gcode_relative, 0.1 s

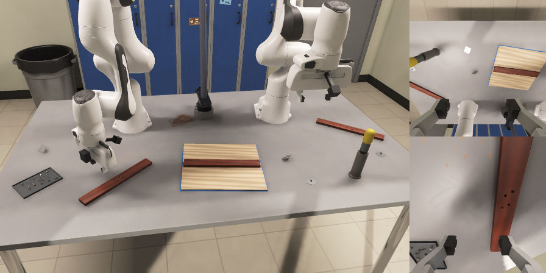R 446 -465 835, 1 0 -100, 76 65 0, 60. L 558 269 1125, -1 0 -100, 0 -100 0, 80. Camera 1417 -241 1576, -82 14 -55, 16 99 2

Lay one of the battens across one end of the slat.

T1 G91 G1 X2.4 Y2.1 Z0.5
T2 G91 G1 X0.0 Y-0.1 Z0.0
